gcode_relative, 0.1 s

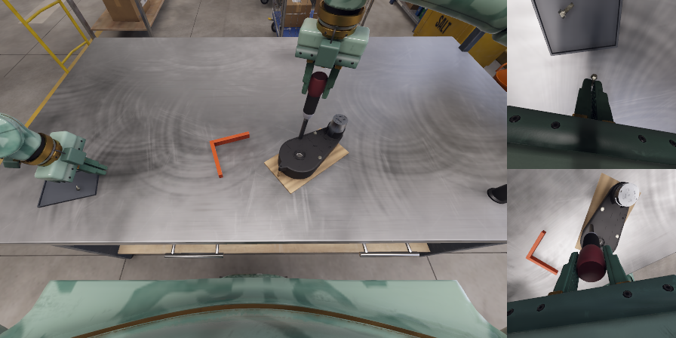R 531 -137 997, 0 0 -100, -34 -94 0, 34. L 435 426 809, 20 -20 -96, 98 -3 21, 4. Base. Head 0 60. Camera 162 0 1284, 50 0 -87, 0 -100 0

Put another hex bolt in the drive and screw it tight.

T1 G91 G1 X0.0 Y0.0 Z0.0 A0.0 B0.0 C0.0 S24.7
T2 G91 G1 X1.9 Y-14.5 Z0.6 A-0.3 B-2.3 C-3.6 S5.9
